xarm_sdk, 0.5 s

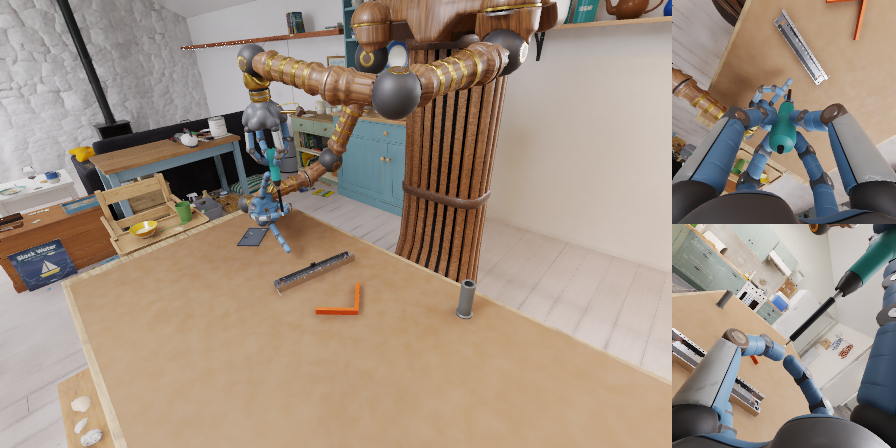R 606 -240 212, 9 98 17, 100 -9 -1, 3, tips 0 -12 163, 145 0 158, 0 11 163, -145 0 158. L 611 -218 424, -8 -7 -99, 13 99 -8, 29, tips 0 24 177, 24 -1 179, -1 -25 179, -24 1 176. Base. Camera 1161 658 737, -59 -65 -49, -71 70 -7
right.set_servo_cartesian([605.5, -239.7, 212.0, -3.0, -80.3, -92.2])
right.set_gripper_position(15)
right.move_thumb(0.0, -11.6, 162.8)
right.move_index(145.2, 0.1, 157.6)
right.move_middle(0.4, 11.4, 162.9)
right.move_ring(-145.4, 0.0, 157.6)
left.set_servo_cartesian([610.5, -218.0, 424.4, -175.2, -3.9, 172.2])
left.set_gripper_position(126)
left.move_thumb(0.0, 23.8, 177.5)
left.move_index(24.1, -1.5, 179.1)
left.move_middle(-0.7, -24.7, 179.1)
left.move_ring(-24.1, 0.9, 175.6)
base.move(0.0, 0.0, 0.0)

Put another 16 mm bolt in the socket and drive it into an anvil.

right.set_servo_cartesian([548.9, -252.7, 183.3, -77.9, -66.2, -16.6])
right.move_thumb(0.0, -11.4, 162.8)
right.move_index(145.3, 0.1, 157.4)
right.move_middle(0.4, 10.9, 162.9)
right.move_ring(-145.3, 0.0, 157.6)
left.set_servo_cartesian([585.6, -187.2, 391.6, -175.2, -3.5, 178.0])
left.set_gripper_position(61)
left.move_thumb(-1.0, -6.3, 158.4)
left.move_index(-16.9, -2.4, 150.1)
left.move_middle(-2.6, 17.5, 149.1)
left.move_ring(18.9, 0.1, 141.5)
